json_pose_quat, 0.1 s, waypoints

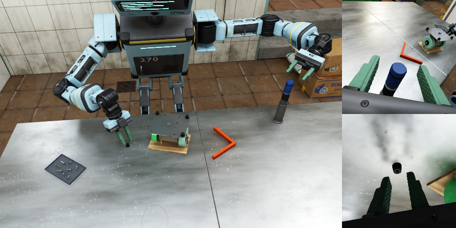R 540 -171 39, 32 27 -91, -64 77 0, 27. L 438 580 257, 58 -74 -34, -77 -64 7, 62. Base. Camera 1383 -7 948, -74 3 -67, 7 100 -3
{"right": {"position": [0.540, -0.171, 0.039], "rotation": [0.202, -0.334, 0.918, 0.075], "gripper": 0.027}, "left": {"position": [0.438, 0.580, 0.257], "rotation": [0.270, 0.751, -0.329, 0.505], "gripper": 0.062}, "base": [0.000, 0.000, 0.000]}

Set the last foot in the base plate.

{"left": {"position": [0.423, 0.600, 0.177], "rotation": [0.300, 0.693, -0.389, 0.527]}}
